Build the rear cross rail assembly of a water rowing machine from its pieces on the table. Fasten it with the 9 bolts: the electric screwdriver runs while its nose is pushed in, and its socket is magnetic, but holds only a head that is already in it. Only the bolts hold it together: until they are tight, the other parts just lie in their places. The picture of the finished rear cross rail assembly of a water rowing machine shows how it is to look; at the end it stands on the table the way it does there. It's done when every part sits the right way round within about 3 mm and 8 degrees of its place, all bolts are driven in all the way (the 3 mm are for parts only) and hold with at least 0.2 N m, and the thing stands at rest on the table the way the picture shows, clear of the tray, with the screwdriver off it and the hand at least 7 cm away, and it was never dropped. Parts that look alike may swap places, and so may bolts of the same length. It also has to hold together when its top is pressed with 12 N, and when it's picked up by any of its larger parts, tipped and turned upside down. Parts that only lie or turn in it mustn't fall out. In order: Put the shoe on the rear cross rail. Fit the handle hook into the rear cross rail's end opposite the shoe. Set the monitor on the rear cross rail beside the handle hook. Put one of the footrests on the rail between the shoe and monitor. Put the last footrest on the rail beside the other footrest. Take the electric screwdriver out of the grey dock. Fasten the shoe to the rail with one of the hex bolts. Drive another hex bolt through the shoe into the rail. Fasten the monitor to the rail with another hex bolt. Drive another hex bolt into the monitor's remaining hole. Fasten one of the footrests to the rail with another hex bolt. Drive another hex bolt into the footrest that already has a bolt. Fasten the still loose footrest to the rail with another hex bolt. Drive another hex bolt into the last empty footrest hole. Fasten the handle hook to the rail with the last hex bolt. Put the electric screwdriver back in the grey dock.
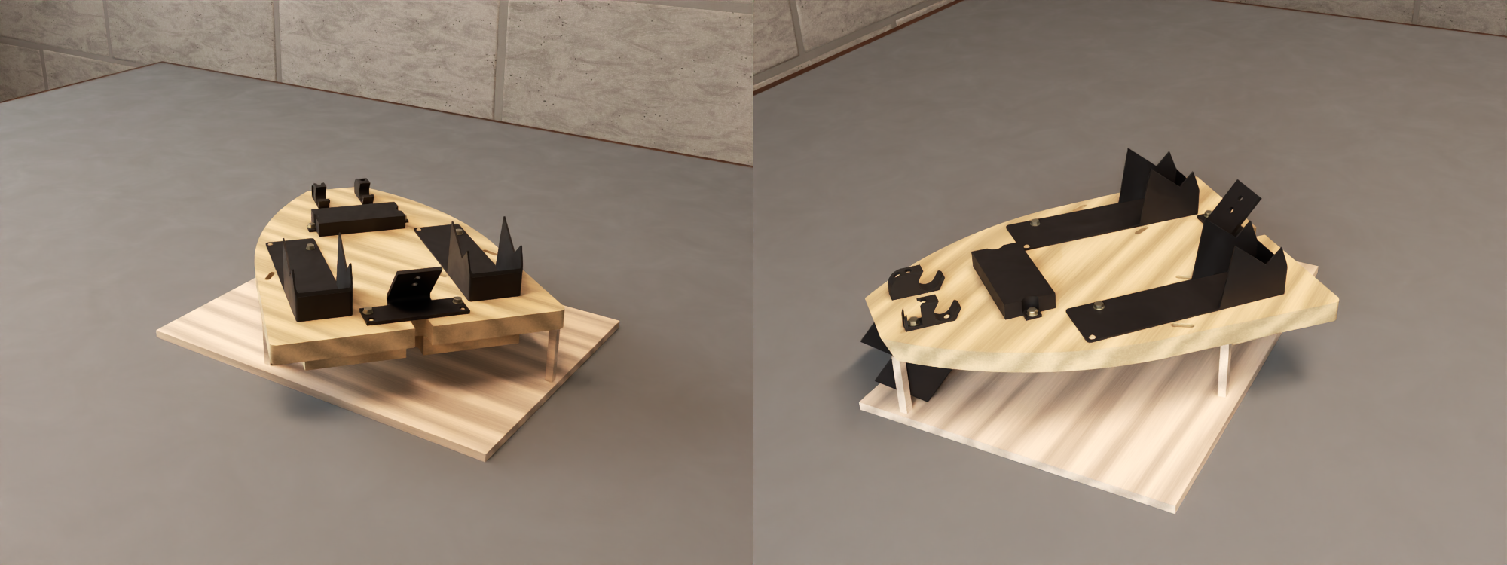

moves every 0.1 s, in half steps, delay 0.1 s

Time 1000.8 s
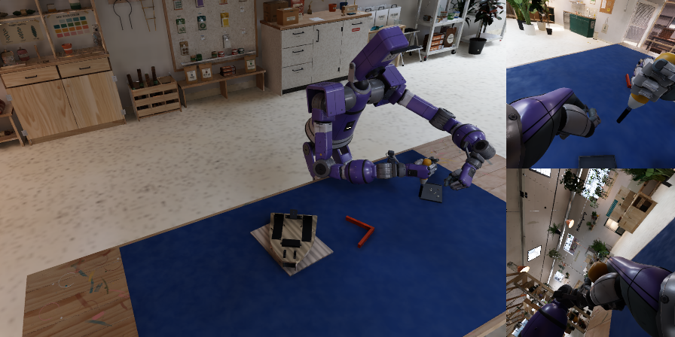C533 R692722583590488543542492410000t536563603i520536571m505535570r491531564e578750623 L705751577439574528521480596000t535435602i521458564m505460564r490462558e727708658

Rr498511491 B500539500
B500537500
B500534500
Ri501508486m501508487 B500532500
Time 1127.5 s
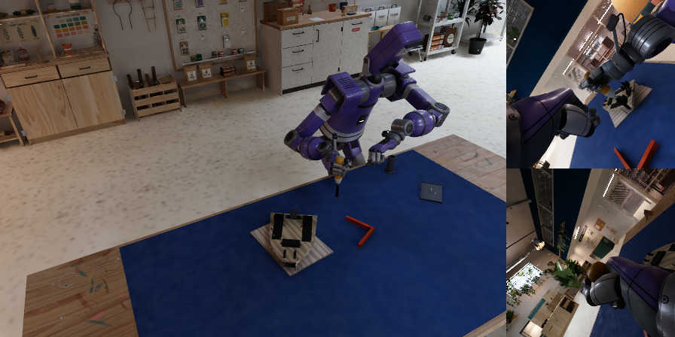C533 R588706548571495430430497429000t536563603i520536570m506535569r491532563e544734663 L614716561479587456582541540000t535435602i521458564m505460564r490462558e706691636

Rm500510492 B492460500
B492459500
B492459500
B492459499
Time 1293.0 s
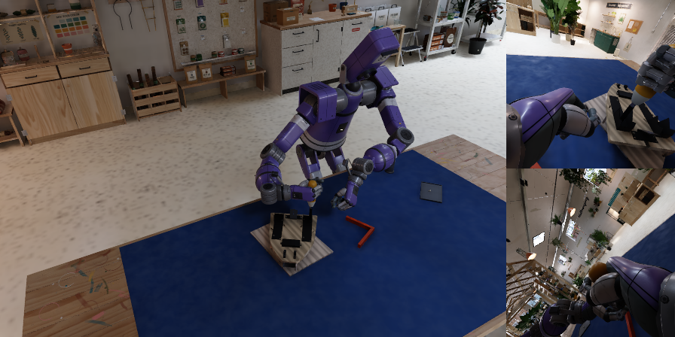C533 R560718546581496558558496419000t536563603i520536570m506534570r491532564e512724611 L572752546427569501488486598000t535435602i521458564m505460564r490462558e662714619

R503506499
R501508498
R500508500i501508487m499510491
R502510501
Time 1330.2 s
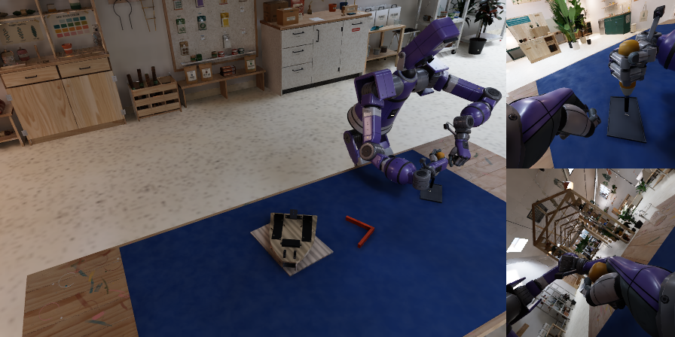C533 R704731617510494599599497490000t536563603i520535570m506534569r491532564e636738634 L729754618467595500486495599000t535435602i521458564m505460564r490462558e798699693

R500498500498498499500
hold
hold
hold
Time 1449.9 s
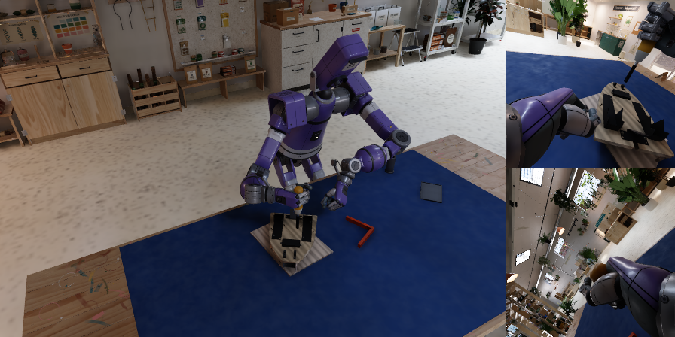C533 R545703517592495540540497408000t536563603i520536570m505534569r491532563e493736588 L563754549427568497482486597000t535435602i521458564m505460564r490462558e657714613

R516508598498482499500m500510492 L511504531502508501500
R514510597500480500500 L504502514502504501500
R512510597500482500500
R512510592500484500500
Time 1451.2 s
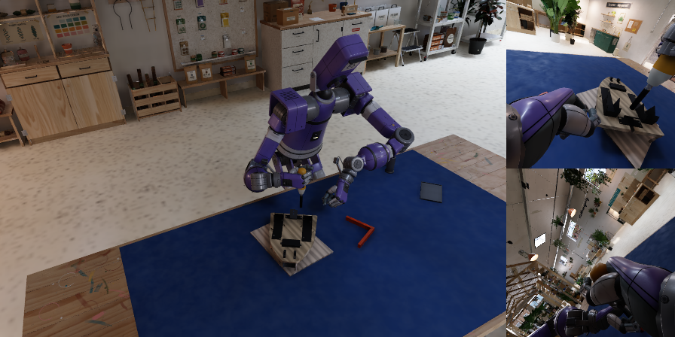C533 R550707554581494558558497419000t536563603i520536570m506534569r491532563e491745612 L564755555427568501487485598000t535435602i521458564m505460564r490462558e662713616

B500502500
B499504500
Rm499510492 B498506500
B498508500
B498511500
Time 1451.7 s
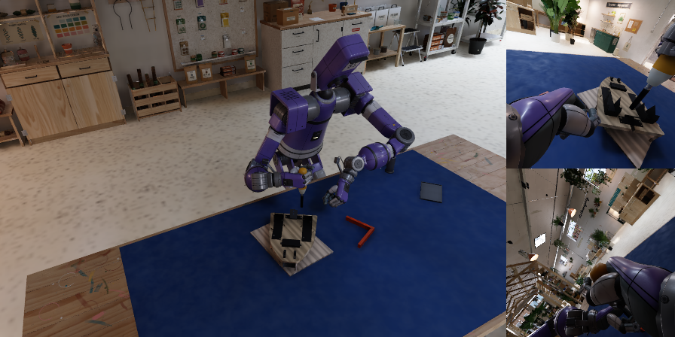C533 R551707554581494558558497419000t536563603i520536570m506534569r491532563e492745613 L566755556427568501487485598000t535435602i521458564m505460564r490462558e663713617

B497513500
B497515500
Rm500510491 B496517500
B496519500
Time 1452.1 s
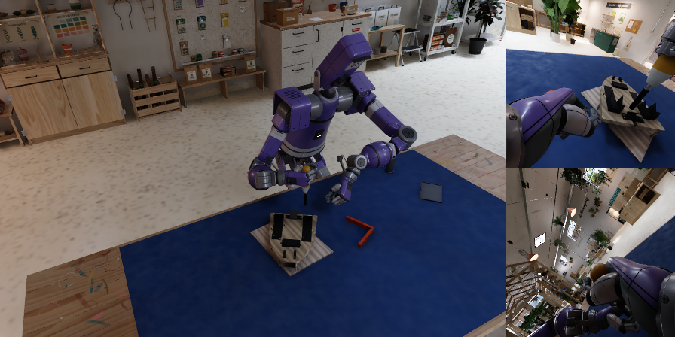C533 R555707558581494558558497419000t536563603i520536570m505534570r491532564e496745616 L570755559427568501487485598000t535435602i521458564m505460564r490462558e667713621

B495521501
B495523501
B494524500
B494526500
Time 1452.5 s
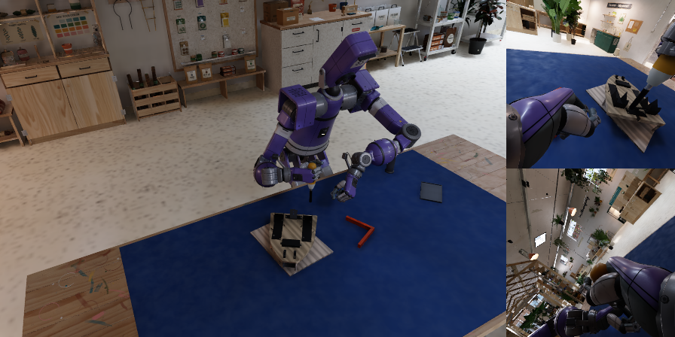C533 R562707563581494558558497419000t536563603i520536570m505534569r491532564e503745622 L577755564427568501487485598000t535435602i521458564m505460564r490462558e674713626

B494528500
B493530500
B493532500
B493533501
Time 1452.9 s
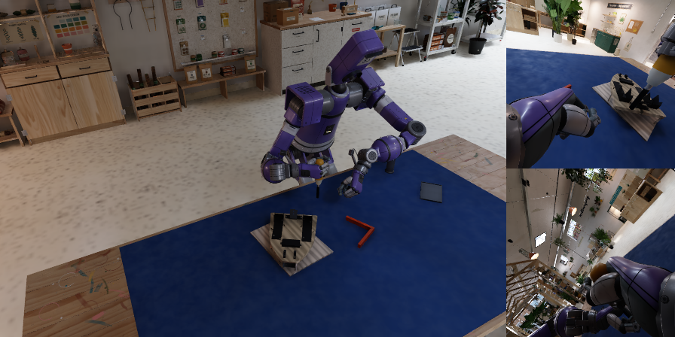C533 R571707571581494558558497419000t536563603i520536570m505534569r491532564e512745629 L586755572427568501487485598000t535435602i521458564m505460564r490462558e683713634

B492534501
B492535500
B492536500
B492537500
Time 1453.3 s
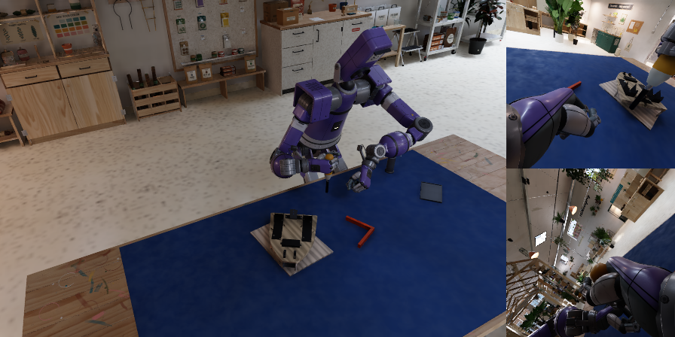C533 R583707580581494558558497419000t536563603i520536570m505534569r491532564e524745638 L597755581427568501487485598000t535435602i521458564m505460564r490462558e694713643

B491539501
B491539501
B490541501
Rm501510491 B491540500
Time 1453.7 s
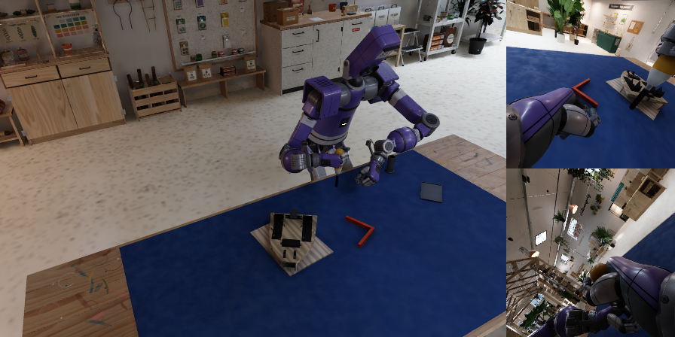C533 R595707590581494559559497419000t536563603i520536570m505534569r491532564e537745649 L610755591427568501487485598000t535435602i521458564m505460564r490462558e707713654

B491541500
B491542500
B490542501
B490543501
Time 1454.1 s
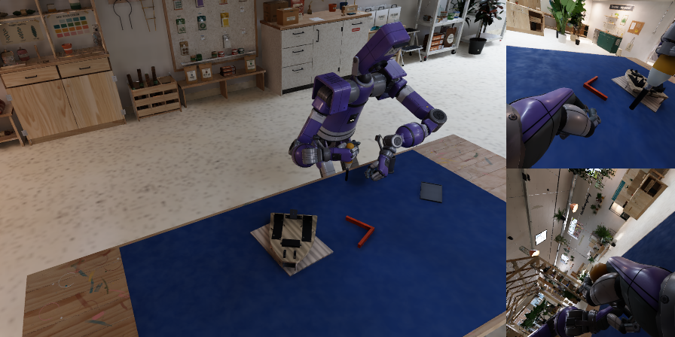C533 R611707603581494559559497419000t536563603i520536570m506534569r491532564e554745663 L626755604427568500487485598000t535435602i521458564m505460564r490462558e724713668

B490542500
Rm500510492 B491543500
B491542500
B491542501
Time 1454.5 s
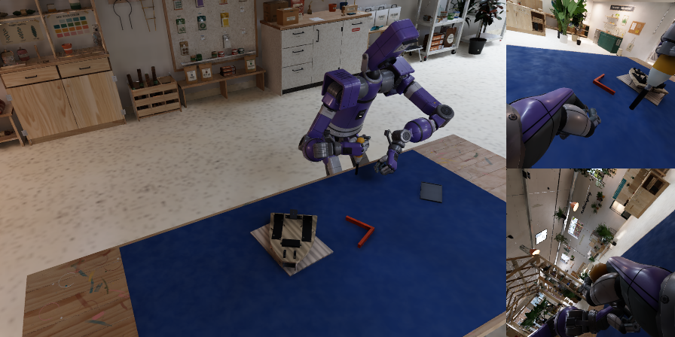C533 R623707613581494559559497419000t536563603i520536570m506534569r491532564e564745671 L638755614427568500487485598000t535435602i521458564m505460564r490462558e735713677

B490541501
Rm499510491 B490542501
B491541500
B491541500
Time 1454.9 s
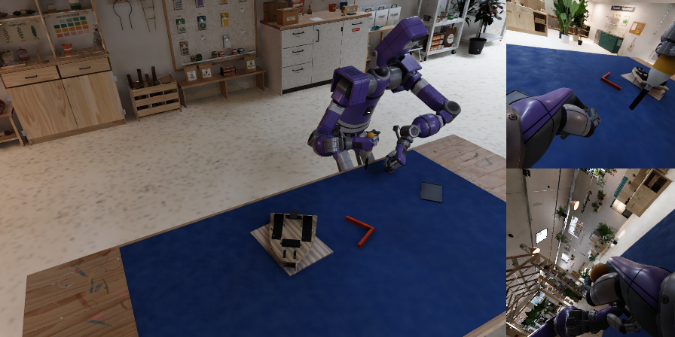C533 R637707624581494559559497419000t536563603i520536570m506534570r491532564e578745682 L652755626427568500487485598000t535435602i521458564m505460564r490462558e749713688

B491539500
B491538500
B492536500
B492535501
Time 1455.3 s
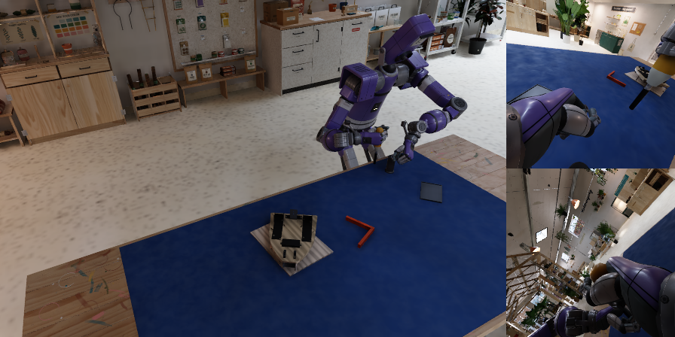C533 R651707635581494559559497419000t536563603i520536570m505534569r491532564e591745693 L665754637427568500487485598000t535435602i521458564m505460564r490462558e762713699

B492534501
B493533501
Rm500510491 B493532500
B493530500
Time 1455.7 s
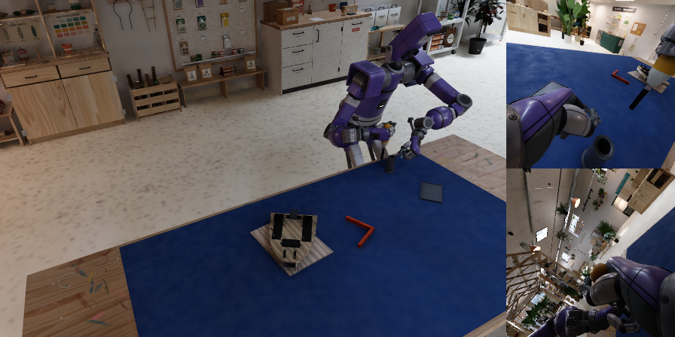C533 R662707645580494559559497419000t536563603i520536570m505534569r491532564e603745703 L677754646427568500486485598000t535435602i521458564m505460564r490462558e773713709

B493529500
B494527500
B494526500
B495524500
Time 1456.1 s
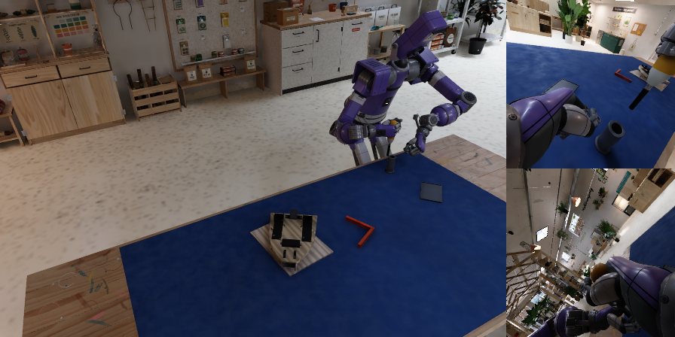C533 R672707653580494559559497419000t536563603i520536570m505534569r491532564e612745711 L686754654427568500486485598000t535435602i521458564m505460564r490462558e783713717

B495522501
Ri502508487 B496520501
B496518500
Rm501510492 B496515500
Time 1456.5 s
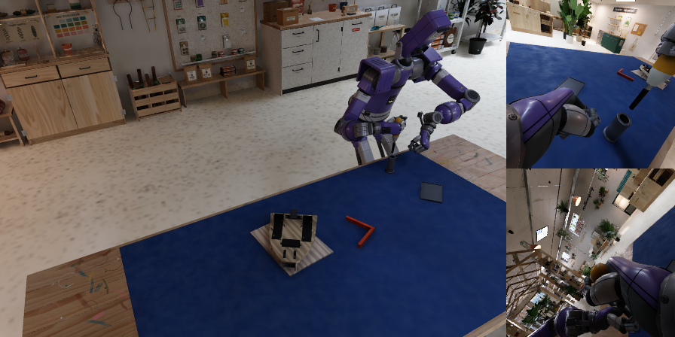C533 R679707659580494559559497419000t536563603i520536570m505534569r491532564e620745716 L694755660427568500486485598000t535435602i521458564m505460564r490462558e790713723

B497513500
B498511500
B498509500
Ri501508487m500510491 B498507500
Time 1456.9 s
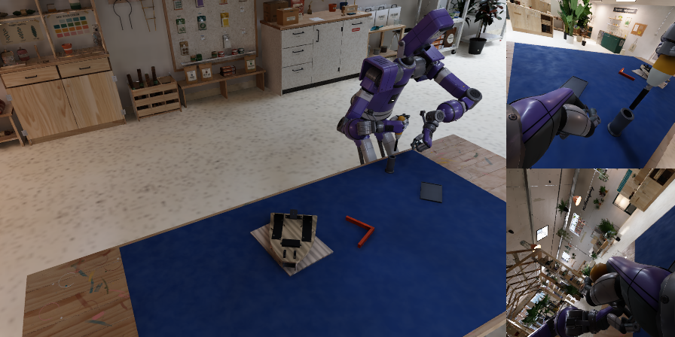C533 R684707662580494559559497419000t536563603i520536570m506534570r491532564e624745720 L698754664427568500486485598000t535435602i521458564m505460564r490462558e795713727

B499505500
hold
hold
hold
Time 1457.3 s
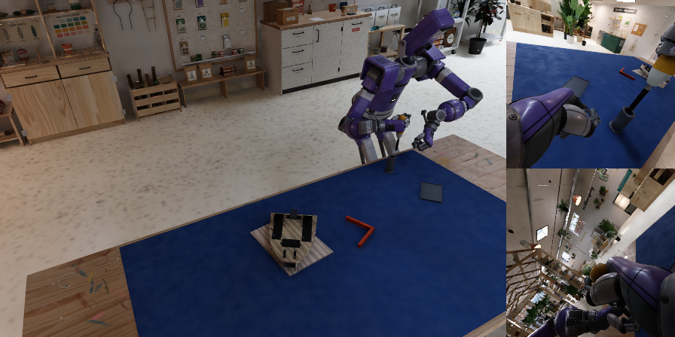C533 R686707664580494559559497419000t536563603i520536570m506534569r491532564e626745722 L700754665427568500486485598000t535435602i521458564m505460564r490462558e797713728

Rm499510491
hold
hold
hold
hold
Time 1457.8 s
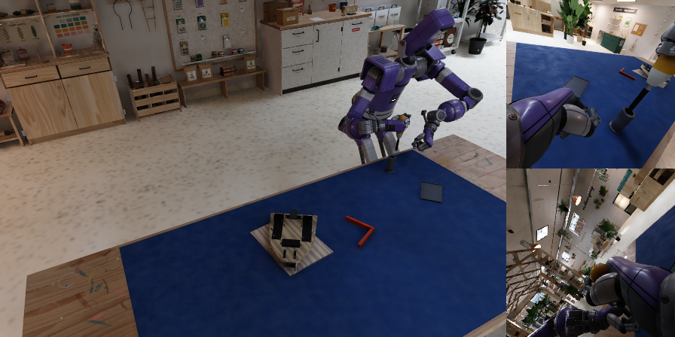C533 R686707664580494559559497419000t536563603i520536570m505534570r491532564e626745722 L700755665427568500486485598000t535435602i521458564m505460564r490462558e797713728

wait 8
Rm500510492
hold
hold
R491502495
R480508489497500501500
R473512487496500501500
R474514489m501510491
R484516492497500501500
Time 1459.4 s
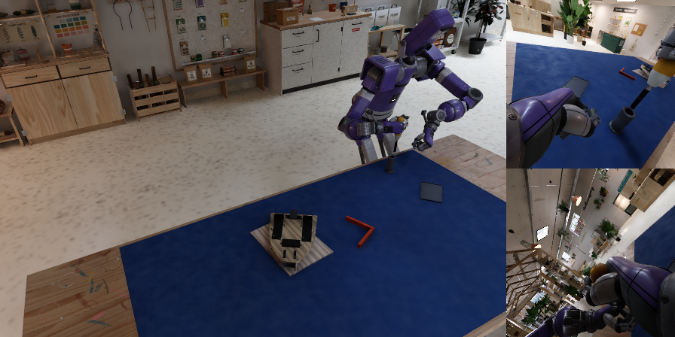C533 R682709662580494559559496419000t536563603i520536570m505534570r491532564e625744721 L700755665427568500486485598000t535435602i521458564m505460564r490462558e797713728

R492522498
R500518500i501508487
Rm500510491
R500500500
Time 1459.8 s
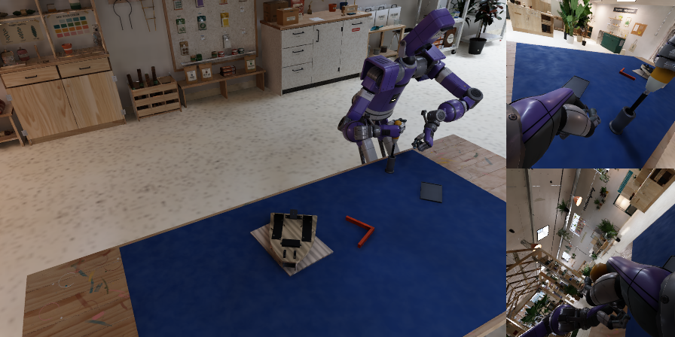C533 R680713661580495559559495419000t536563603i520536570m506534569r491532564e626744721 L700755665427568500486485598000t535435602i521458564m505460564r490462558e797713728

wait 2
R500500500
R499504502m499510491
R499508502497502501500
R500510500
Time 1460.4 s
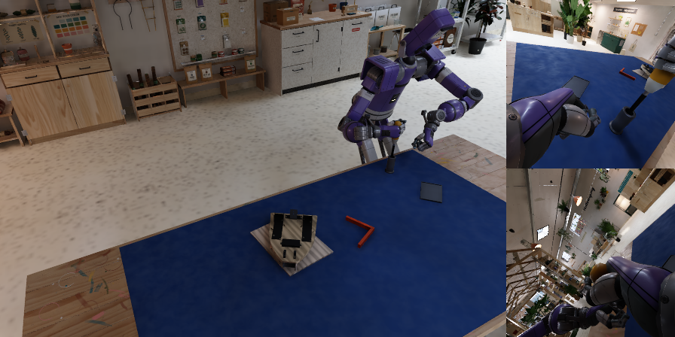C533 R680714661580495559559495419000t536563603i520536570m505534569r491532564e626744722 L700755665427568500486485598000t535435602i521458564m505460564r490462558e797713728

R500510500
R500510500
R500508500
R502508501
